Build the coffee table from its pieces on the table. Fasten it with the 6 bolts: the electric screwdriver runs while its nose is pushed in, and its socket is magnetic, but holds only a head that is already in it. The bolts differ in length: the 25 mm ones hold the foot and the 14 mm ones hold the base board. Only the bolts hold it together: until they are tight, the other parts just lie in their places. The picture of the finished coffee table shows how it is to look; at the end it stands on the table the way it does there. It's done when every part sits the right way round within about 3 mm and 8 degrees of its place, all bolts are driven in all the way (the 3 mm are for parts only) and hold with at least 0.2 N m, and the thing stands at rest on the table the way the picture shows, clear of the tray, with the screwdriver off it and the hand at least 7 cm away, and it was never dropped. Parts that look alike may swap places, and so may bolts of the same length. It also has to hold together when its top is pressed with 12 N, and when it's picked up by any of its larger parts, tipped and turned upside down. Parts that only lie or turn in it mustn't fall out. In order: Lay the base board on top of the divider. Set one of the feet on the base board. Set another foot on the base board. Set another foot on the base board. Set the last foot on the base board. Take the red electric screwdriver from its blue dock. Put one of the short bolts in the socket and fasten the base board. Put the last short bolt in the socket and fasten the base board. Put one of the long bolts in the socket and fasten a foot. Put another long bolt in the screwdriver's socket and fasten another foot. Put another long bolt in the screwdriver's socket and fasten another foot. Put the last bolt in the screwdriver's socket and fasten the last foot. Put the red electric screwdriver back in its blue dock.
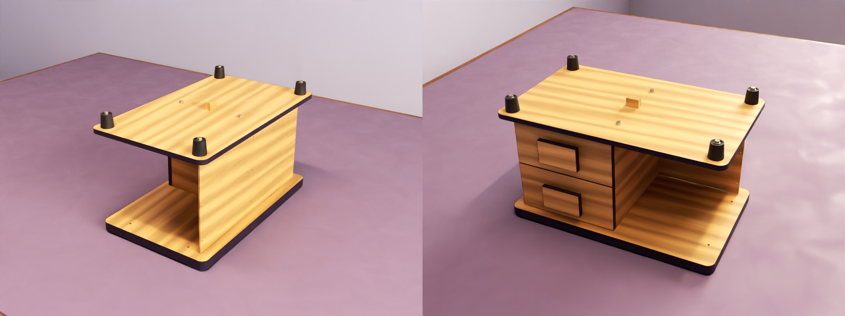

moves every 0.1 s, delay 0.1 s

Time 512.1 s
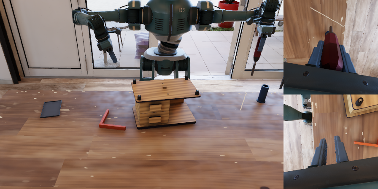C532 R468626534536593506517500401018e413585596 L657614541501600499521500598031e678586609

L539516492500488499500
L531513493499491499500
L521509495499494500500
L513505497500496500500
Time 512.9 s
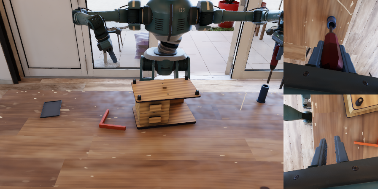C532 R468626534536593506517500401018e413585596 L678622538501600500501500600031e678587610

hold
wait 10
L499501500
L499504500
L498509501
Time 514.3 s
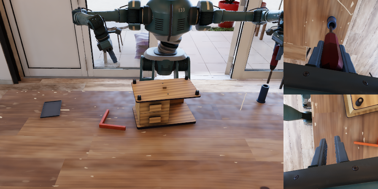C532 R468626534536593506517500401018e413585596 L677623538501600500501500600031e678587610

L497513502
L497517502
L499521501
L499524500
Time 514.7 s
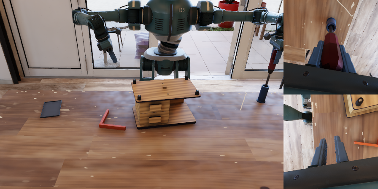C532 R468626534536593506517500401018e413585596 L677629538501600500501500600031e678587612

L499525499
L500526499
L501525498
L501521500
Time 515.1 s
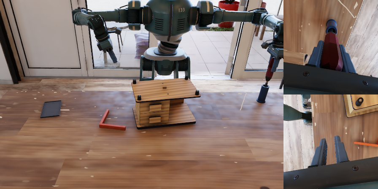C532 R468626534536593506517500401018e413585596 L677641538501600500501500600031e678588613

L500517502
L500511502
L500507501
L500503500
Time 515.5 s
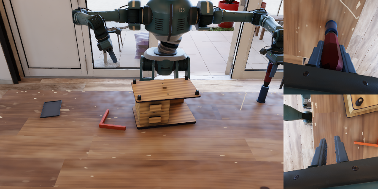C532 R468626534536593506517500401018e413585596 L677648538501600500501500600031e678589613

hold
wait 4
L499500500
L499502500
L499504500
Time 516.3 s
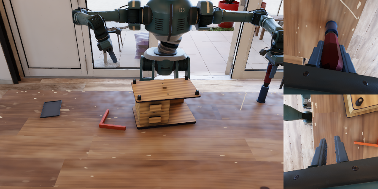C532 R468626534536593506517500401018e413585596 L677649538501600500501500600031e678589613

L499505500
L499504500
L499504500
L500499500500500500500
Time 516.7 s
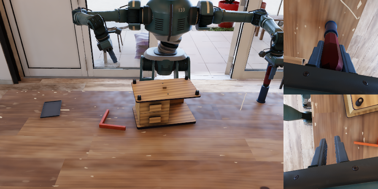C532 R468626534536593506517500401018e413585596 L677651538501600500501500600031e678589613

L499499500
hold
hold
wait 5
L499500499499500501524
